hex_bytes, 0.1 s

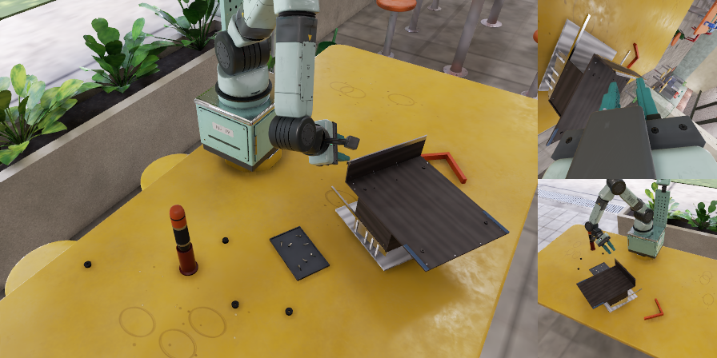R 177 653 804, 58 62 52, -1 -64 77, 30. Camera 911, 0 68 73, 100 0 0

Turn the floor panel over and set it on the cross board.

8237B581178C7AE8B4AF7
